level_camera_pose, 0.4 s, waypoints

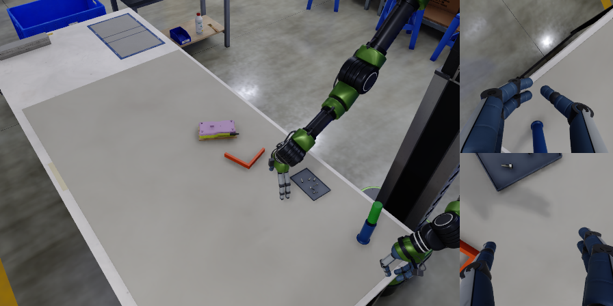R 185 1142 929, 0 100 -4, 26 -4 -96, 126, tips 0 -75 145, 12 74 146, -12 74 146. L 503 1097 528, -11 99 -13, -99 -9 12, 12, tips 0 15 145, 12 -14 146, -12 -14 146. Base. Camera 1995, 0 73 69, 100 0 0
R546786482500600496526496404126t500500500i500500500m500500500 L626774382489599487401491512012t500500500i500500500m500500500 B500500500

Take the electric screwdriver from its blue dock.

R546786483500600496526496404126t500501500 L626774382489599486401491512012t500500501i500500501 B498512500
